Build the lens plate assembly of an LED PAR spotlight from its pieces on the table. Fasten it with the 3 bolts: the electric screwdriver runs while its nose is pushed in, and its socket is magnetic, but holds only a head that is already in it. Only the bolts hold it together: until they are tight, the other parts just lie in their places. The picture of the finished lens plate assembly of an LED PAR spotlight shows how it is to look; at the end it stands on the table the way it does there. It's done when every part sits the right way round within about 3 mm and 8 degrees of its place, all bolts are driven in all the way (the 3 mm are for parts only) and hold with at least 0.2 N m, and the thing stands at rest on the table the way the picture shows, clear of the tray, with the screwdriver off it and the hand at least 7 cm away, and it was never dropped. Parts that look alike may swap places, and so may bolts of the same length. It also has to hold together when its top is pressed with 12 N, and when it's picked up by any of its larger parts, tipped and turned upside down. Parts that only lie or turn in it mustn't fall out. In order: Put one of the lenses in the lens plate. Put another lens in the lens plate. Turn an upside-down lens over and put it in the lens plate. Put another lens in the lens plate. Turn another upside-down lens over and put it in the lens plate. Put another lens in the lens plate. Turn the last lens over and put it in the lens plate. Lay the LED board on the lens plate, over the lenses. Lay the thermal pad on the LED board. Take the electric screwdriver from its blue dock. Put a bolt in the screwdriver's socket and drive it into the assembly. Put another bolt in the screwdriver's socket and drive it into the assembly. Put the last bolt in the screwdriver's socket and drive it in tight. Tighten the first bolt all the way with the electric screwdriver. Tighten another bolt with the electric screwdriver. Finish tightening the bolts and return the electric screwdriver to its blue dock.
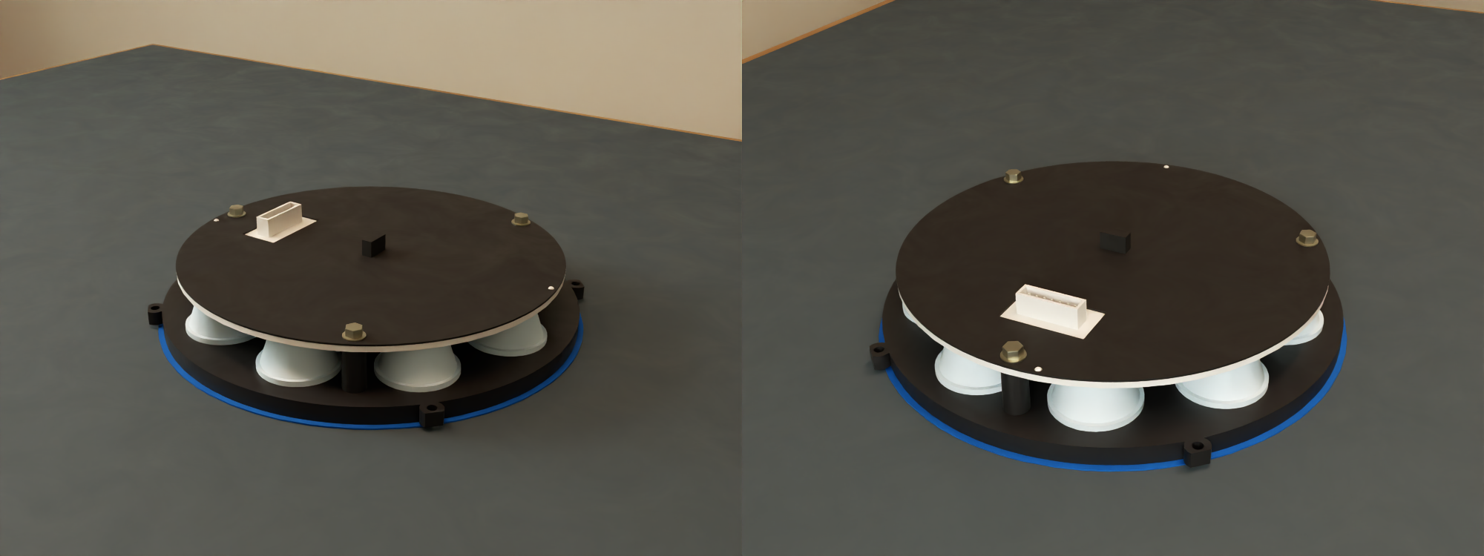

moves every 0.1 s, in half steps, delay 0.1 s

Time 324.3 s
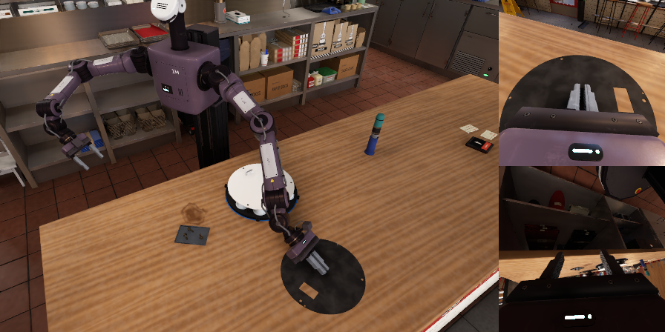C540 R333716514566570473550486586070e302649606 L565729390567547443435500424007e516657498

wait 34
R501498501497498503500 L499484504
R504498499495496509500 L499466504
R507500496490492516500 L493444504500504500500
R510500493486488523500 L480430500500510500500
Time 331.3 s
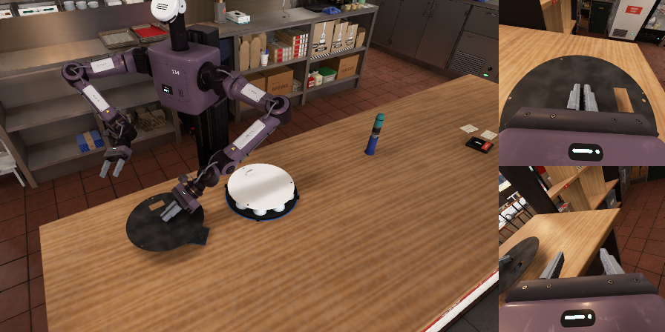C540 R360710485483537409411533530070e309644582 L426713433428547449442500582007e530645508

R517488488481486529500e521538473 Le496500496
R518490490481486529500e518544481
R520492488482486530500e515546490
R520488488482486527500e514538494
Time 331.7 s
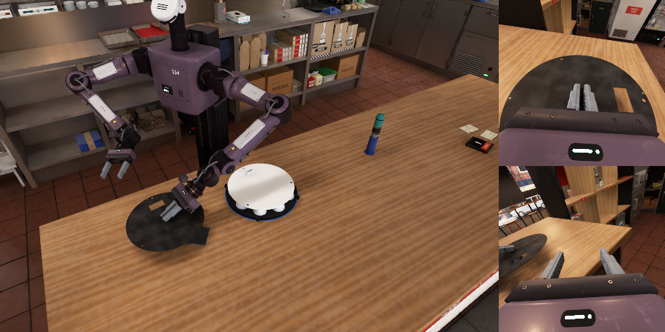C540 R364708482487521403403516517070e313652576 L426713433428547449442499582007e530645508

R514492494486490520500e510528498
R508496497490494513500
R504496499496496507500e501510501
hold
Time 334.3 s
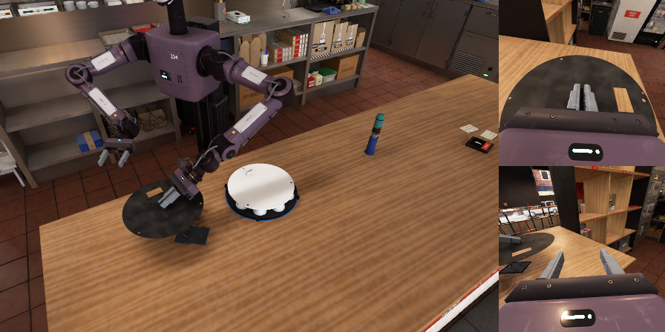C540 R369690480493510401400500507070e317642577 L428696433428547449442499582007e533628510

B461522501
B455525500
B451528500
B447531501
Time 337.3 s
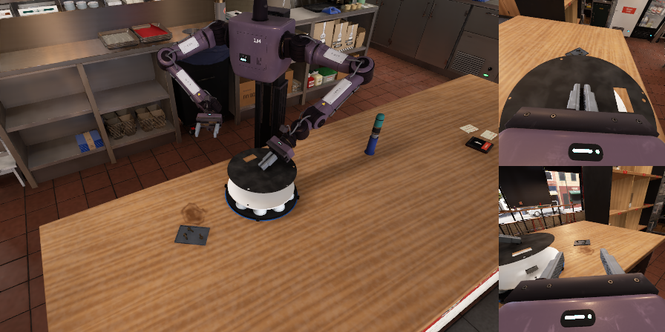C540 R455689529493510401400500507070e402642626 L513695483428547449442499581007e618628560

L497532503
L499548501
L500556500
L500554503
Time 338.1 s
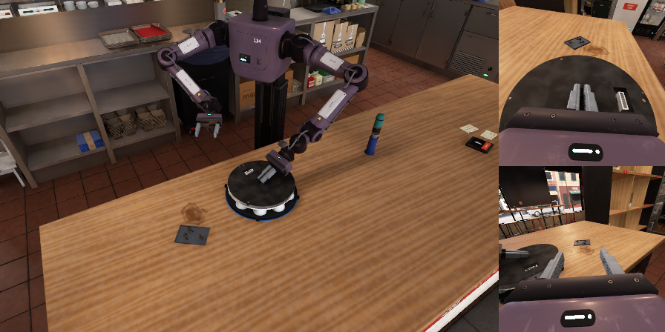C540 R455689529493510401400500507070e402642626 L513713483428547449442499581007e612634555

hold
hold
hold
L500498503
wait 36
L499498504
L499502504
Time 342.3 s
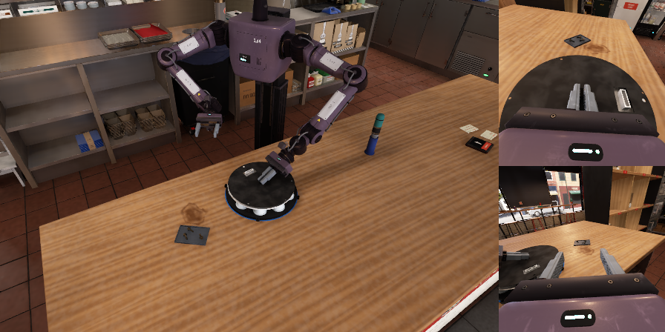C540 R455689529493510401400500507070e402642626 L513714483428547449442499581007e612635554

L499506504499500501500
L500506503
L500504503
L500504503
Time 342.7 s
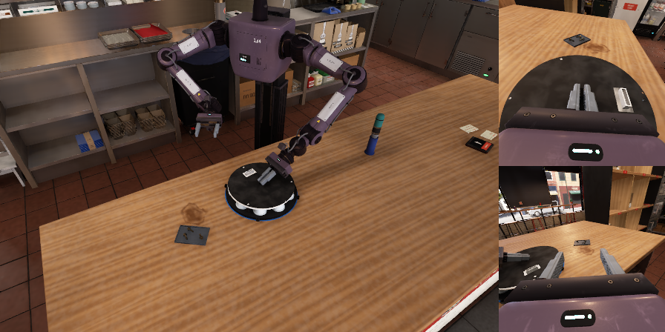C540 R455689529493510401400500507070e402642626 L513716483428546448442499581007e611635554

hold
L500502503
hold
hold
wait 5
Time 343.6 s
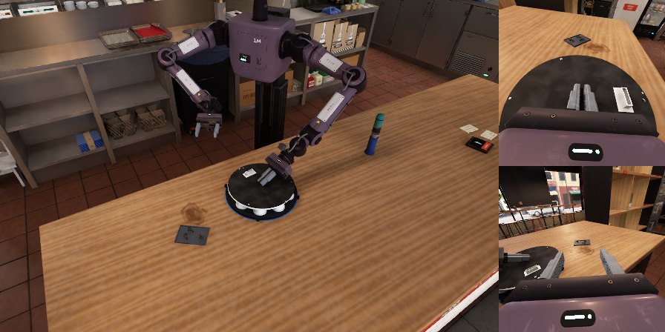C540 R455689530493510401400500507070e402642626 L513716483428546448442500581007e611636554

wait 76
L501500504
L501500504500502500500
L501500504
L501500504
hold
hold
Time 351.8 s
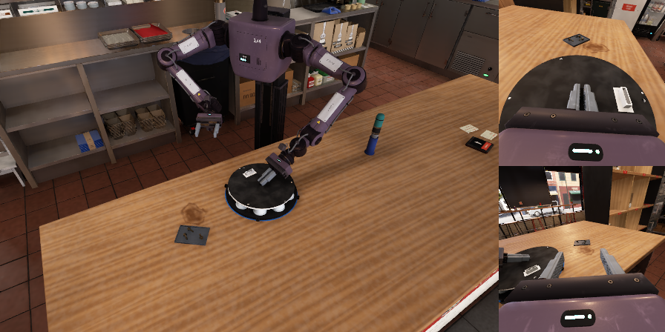C540 R455689529493510401400500507070e402642626 L513716483427546449442499582007e611636554

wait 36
L503500500
L503500497
L503500497
L501500499499498499500
hold
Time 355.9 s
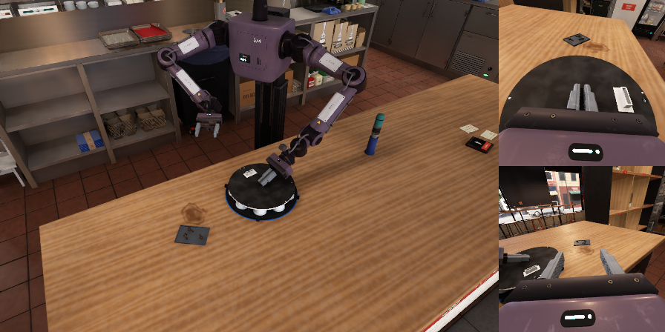C540 R455689530493510401400500507070e402642626 L514717483427546449443499582007e611636554

hold
hold
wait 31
L500498497
hold
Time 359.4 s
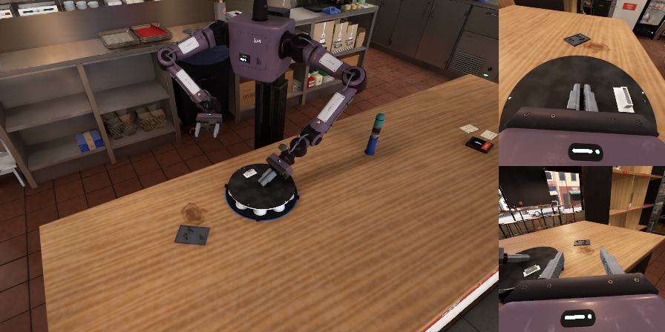C540 R455689530493510401400500507070e402642626 L514717483428546449442500582007e611636554

hold
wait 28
L499498501
L496498501
hold
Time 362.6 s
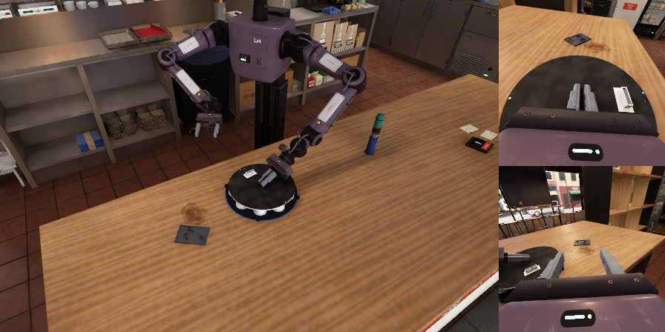C540 R455689529493510401400500507070e402642626 L514717482428546449442500581007e611636554

hold
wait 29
L499498504
L500498506
L500498506
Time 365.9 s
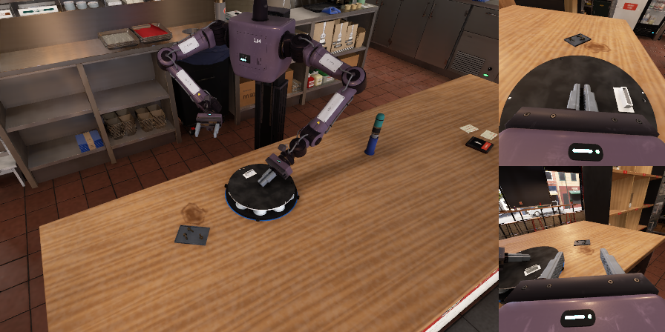C540 R455689529493510401400500507070e402642626 L513717482428546448442500581007e610636554

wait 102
L500498503500500500518
hold
hold
hold
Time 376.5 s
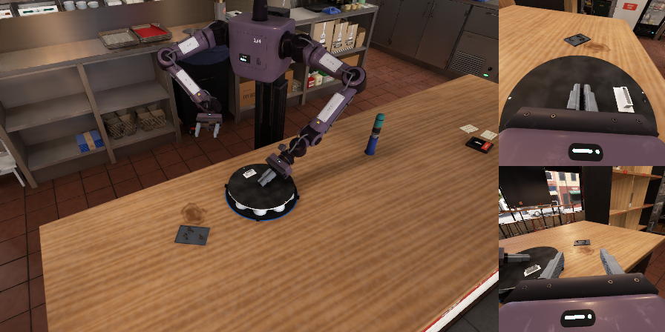C540 R455689529493510401400500507070e402642626 L513717483428546448442500581007e611636554

hold
hold
R497500503 L499496501
R487502507504502499500 L500484503
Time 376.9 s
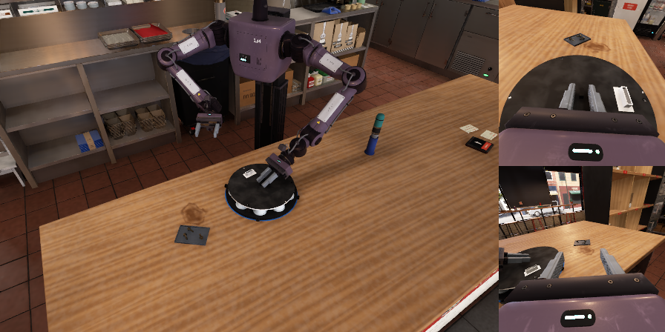C540 R455689529493510401400500507070e402642626 L513717483428546449442500581025e611636554

R475504515510504496500e479494533 L501466501
R458506523517508491500e466496561 L508446497499496501505
R443510531525510488500 L518436490494490503509
R434512534529512487500 L536446477490482507500
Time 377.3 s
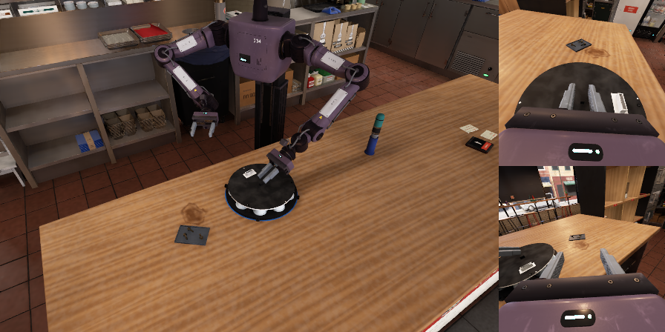C540 R448691533490520403401504511070e397641633 L515709482429545446440500580025e613633556

R434514534529512487500 L553462465486476512516
R431516534532512487500 L560474461485474510500
R428514534532512487500 L560474461483472512509
R427514538532514487500 L562470462485472513500
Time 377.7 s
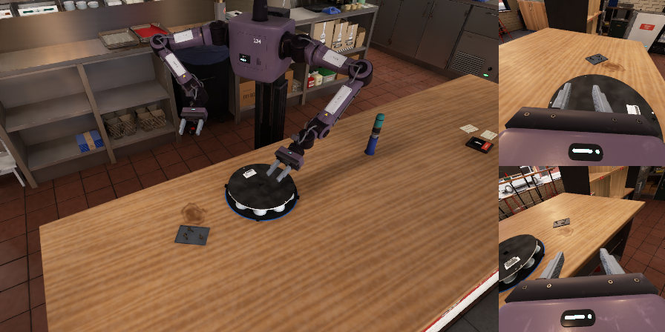C540 R433694540484543411403510522070e390633650 L527700474437534430426503568047e618631560

R429516540534514485500 L560472464485472513507
R431516539534512485500 L562470462483472512500
R430516538532514487500 L562472465485472510505e493502493
R430516541532514487500 L559474468486474512500
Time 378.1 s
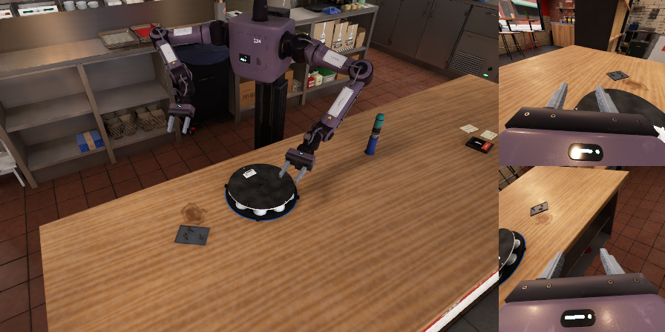C540 R417697548482564426407514535070e388628661 L540694465451520415414502550060e619632561

R430516541534514485500 L549476472487478510500
R430516541534514485500 L536484480492482506500
R431512539532512487500 L522488488493488504500
R434512539532512487500 L511494497
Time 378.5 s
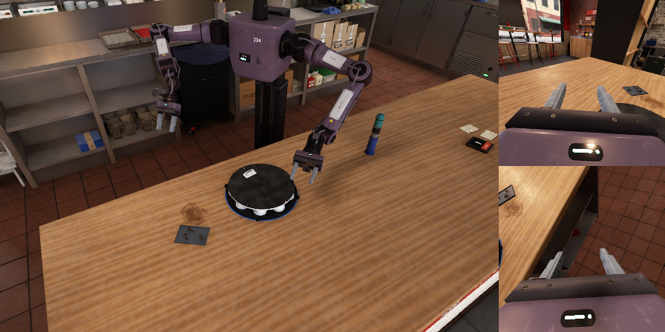C540 R402700556483582445413514548070e388624663 L550690459464510407407500536060e618632560

R436510541532514487500 L504496501499498501505
R436510541532514487500 L500498503500500500500
R434510539532512487500
R434510539532512487500 L499498501
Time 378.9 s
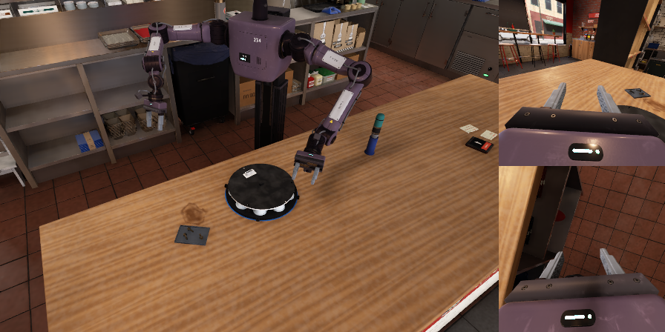C540 R387703565488594468420510559070e388622660 L551690459465509407406499535060e617633560

R434510539529514487500e506486450 L499498501500500500505
R440508539529512487500 L500498503500500500497e499502496
R447508535527510490500e512482442
R462504528521508493500
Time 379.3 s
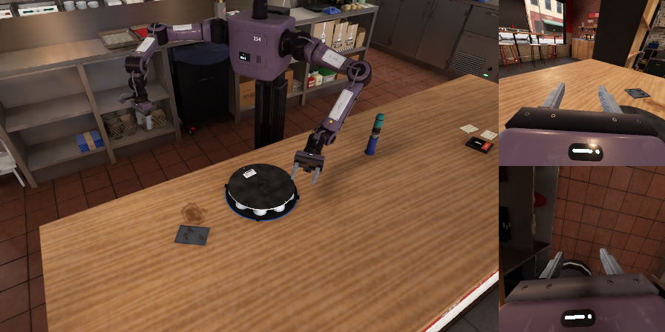C540 R373706573497600492427503568070e389620651 L551691459465509407406499535065e617632560

R475494515511506497500e512480462
R489504512 L500500503
hold
R500496503500500500500
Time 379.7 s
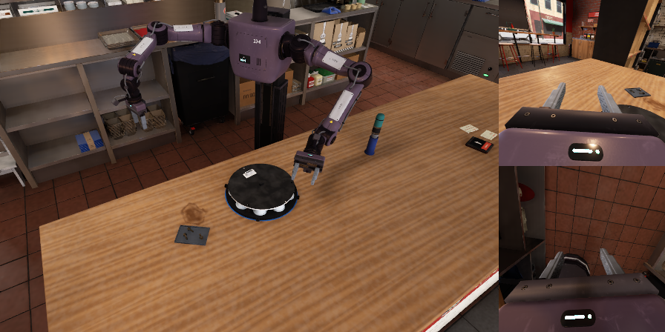C540 R369706576499600499429500571070e391617644 L551690459465509407406499535062e618633561

hold
hold
hold
hold
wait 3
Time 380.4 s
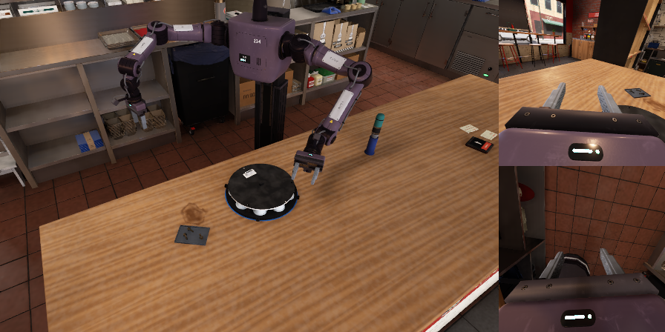C540 R369706576499600500429500571070e391617644 L551690459465509407406499535062e618633561

B500499502
B502496507
B504491515
B506486523
B508481531
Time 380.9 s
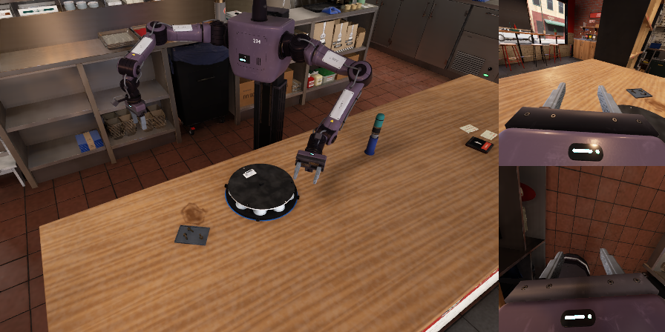C540 R369705572499600500428500569070e389617641 L554690460467509406406499533062e618633563

B511477538
B513474544
B515470551
B516466557
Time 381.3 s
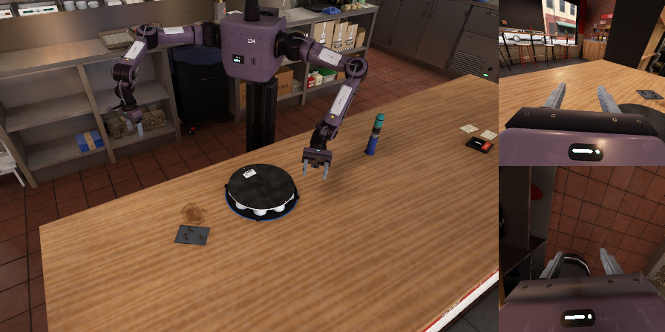C540 R368706557499600500420500560070e380617627 L564690465478509403403499522062e617633575

B518463563
B520461567
B521459572
B522457575
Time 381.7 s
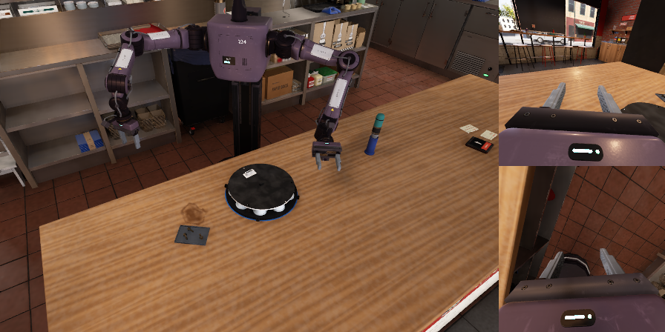C540 R371705530499600499410500544070e370617601 L581690477497509400400499503062e611633595

B523455578
B524453580
B524453581
R499500501 B525453581
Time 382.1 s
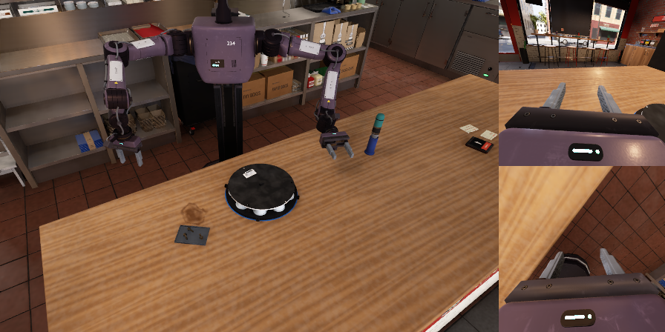C540 R382705497500600499402500521070e364617566 L598690496520509403402499479062e600633618

B525453581
B524453580
B523455578
B522456576
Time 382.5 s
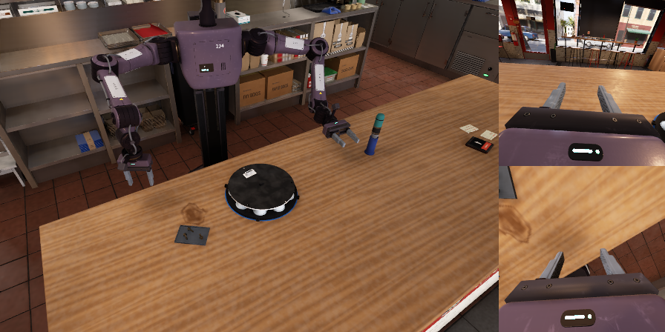C540 R401706467500600499400500497070e366617530 L611690520544509411410499456062e582633638

B521458573
B520460568
B519463563
B517466558
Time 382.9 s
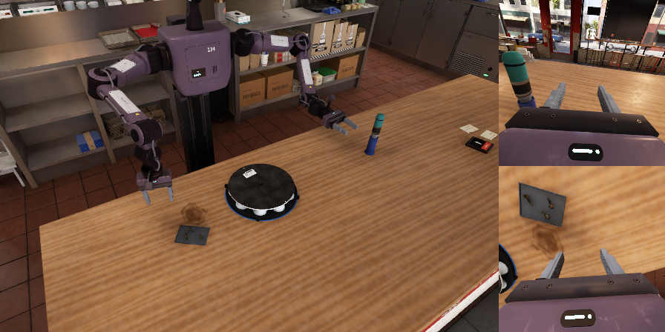C540 R424706445500600499403500474070e377617498 L617690543563509423422499437062e563633653

B515469553
B513473547
B511477540
B509481532
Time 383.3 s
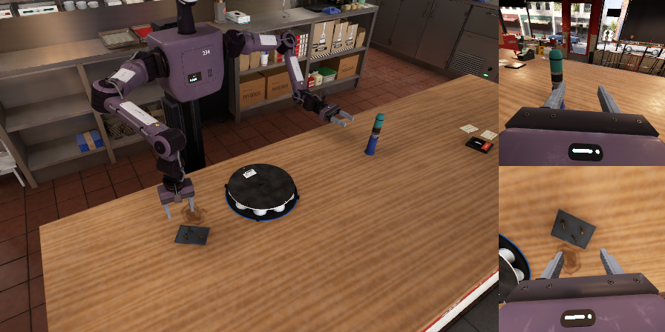C540 R444706432500600499409500458070e388617477 L618690561575509434434499425062e546633660

B507485525
B504490517
B502495509
hold
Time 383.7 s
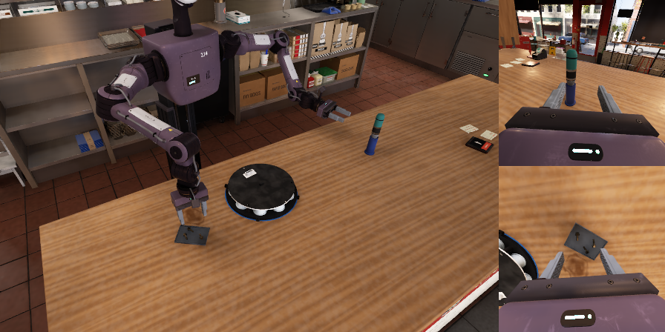C540 R455706427500600499413500451070e395617467 L618690570580509441440500420062e538633663

hold
hold
hold
hold
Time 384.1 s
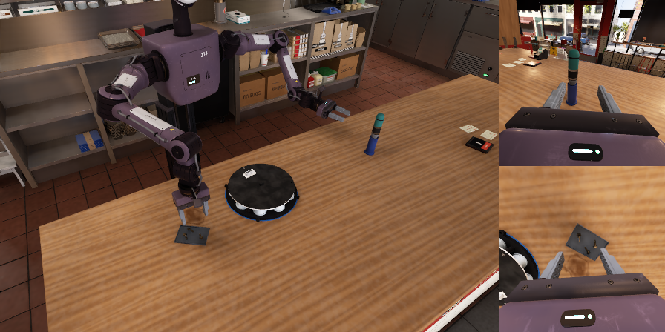C540 R456705427500600499413500451070e396617467 L618690571580509441441499419062e538633663

hold
hold
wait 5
L513498498
L530498495
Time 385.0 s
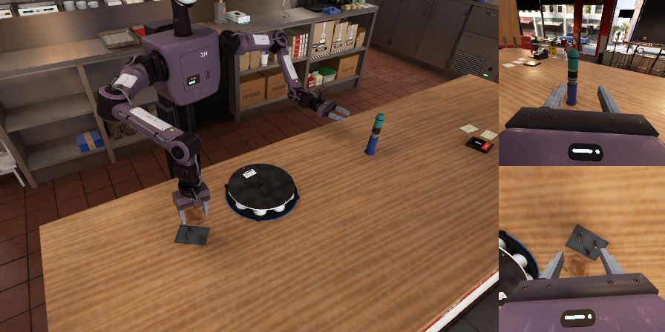C540 R456706427500600499413500451070e396617467 L618690571580509441441499419062e538633663

L554498488
L573498482500498500500
L579498476
L570500470
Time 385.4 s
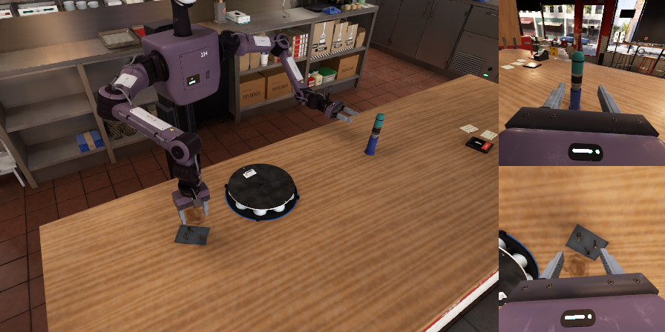C540 R456706427500600499413500451070e396617467 L629690568581509441441499419062e540636658

L552502472
L535500478
L517498488
hold
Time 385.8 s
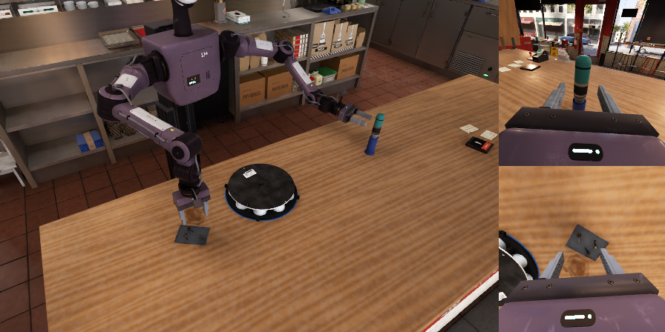C540 R456706427500600499413500451070e396617467 L642691562581509442441499419062e544640648

L497498500
L497498500
hold
hold
hold
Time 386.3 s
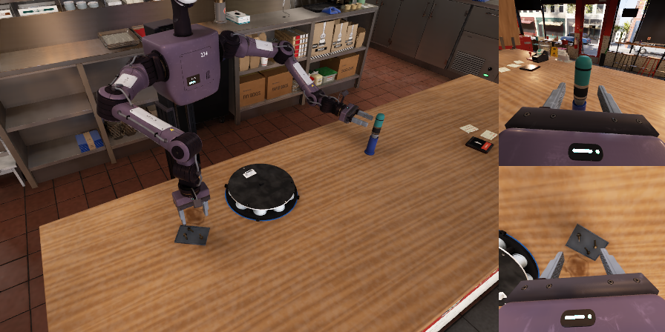C540 R456706427500600499413500451070e396617467 L643691561581509442442499419062e544641647

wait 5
L501498499
L510498493
L517500486
L522500483
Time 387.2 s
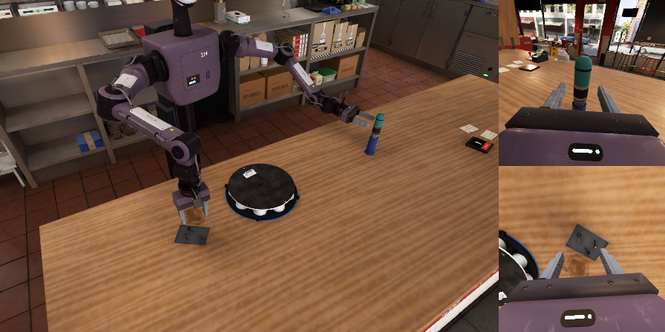C540 R456706427500600499413500451070e396617467 L645691560581509442441499419062e544641646

L525500480
L526500478
L525502480
L521500484
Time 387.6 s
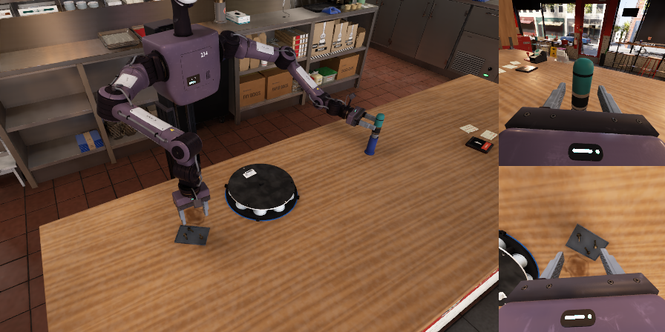C540 R456706427500600499413500451070e396617467 L651692555581509442441499419062e546644639

L513498490
L506498497
hold
hold
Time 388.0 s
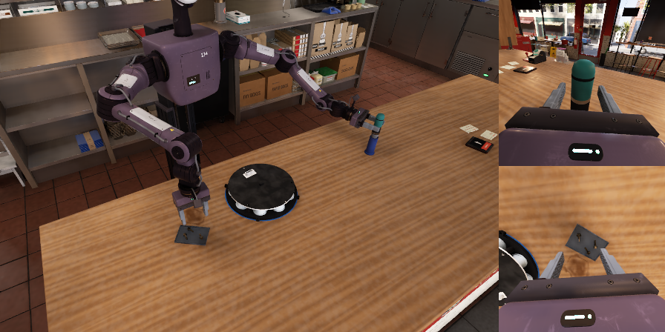C540 R456706427500600499413500451070e396617467 L654692553581509442441499419062e546646634

L496496501501500499460
L496496501501500499460
L497496500500500500460
hold
L499498501500500500460
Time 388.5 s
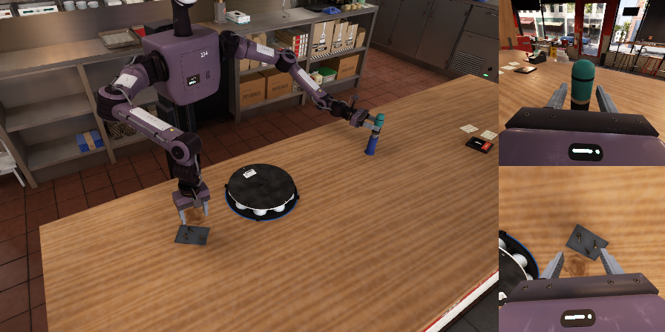C540 R456706427500600499413500451070e396617467 L654692553581509442441500419048e546646634

L497498503500500500460
hold
hold
L497498500
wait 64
R499504501500502500485 L497490500
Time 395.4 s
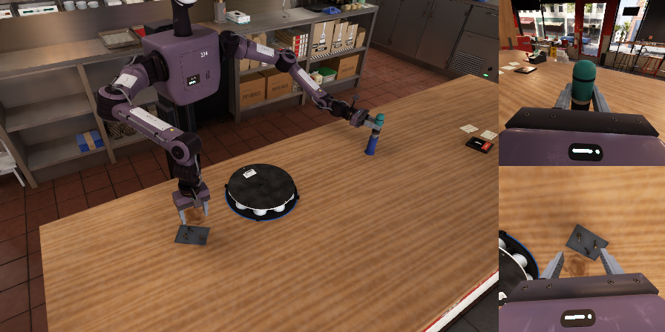C540 R456706427500600499413500451070e396617467 L654692553581509442441500419036e546646634

R501514504500504500500 L497474500
R503526506500506500460 L497448503
R502536507500508500460e523512500 L497418503e506460523
R502538507500510500460 L496406501
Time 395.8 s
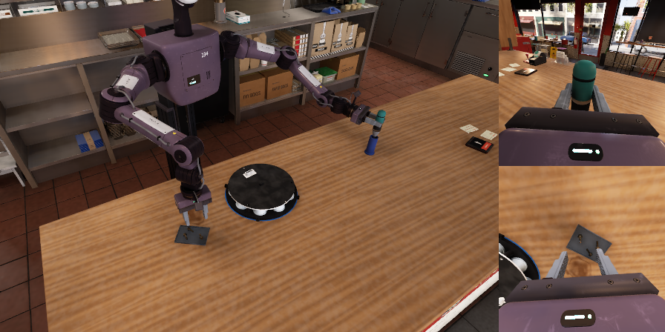C540 R457710427500600499411500454047e397618467 L654686553581510442442500419036e547643637

R503530506501508499472 L497404500
R500520503 L496408501
L493406499
L476422485499504499500
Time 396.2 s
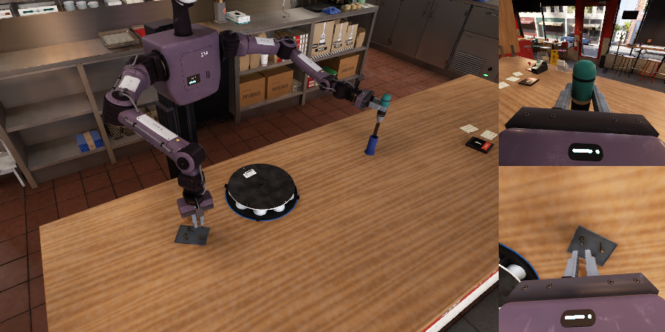C540 R458716428500600500409500458012e399620467 L654666553581510442442500419036e546634644

L443454461499510499500
L415484444500516500500
L408496437500516500500
L408498437499516499500
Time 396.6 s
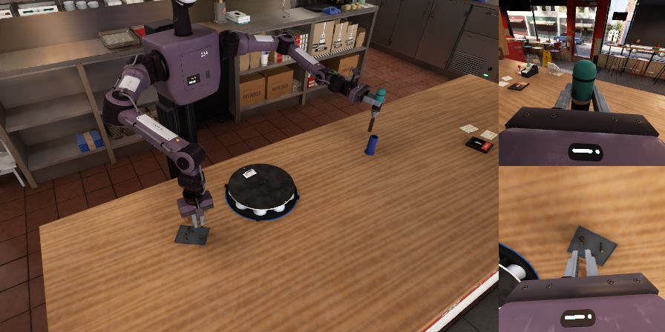C540 R458716428500600500409500458012e399621467 L641658544576510435435500424036e545630650

L407498435499518499500e504498493
L407496435499518499500
R497498503 L407494438500516500500
L406498440500516500500
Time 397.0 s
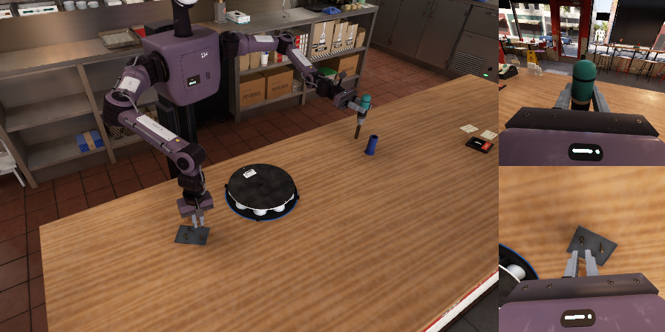C540 R458716428500600500409500458012e399621467 L621658530567509426426500433036e545630650

L407498438500518500500
L407498438500518500500
L408498439499516499500
L406498440497516500500e511504466
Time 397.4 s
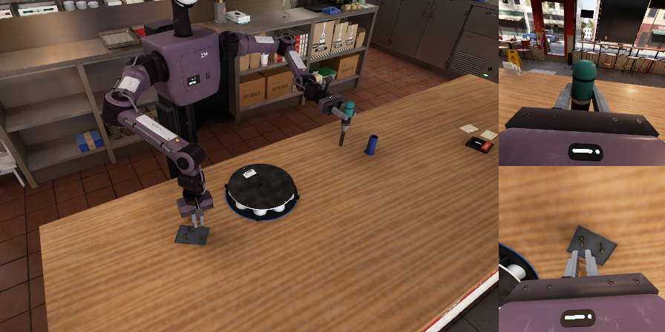C540 R458716428500600500409500458012e399621467 L600658516557509418418500443036e546631647

L408498439499518501500
L408498439500518500500
L407500441500516500500
L408498442500516500500
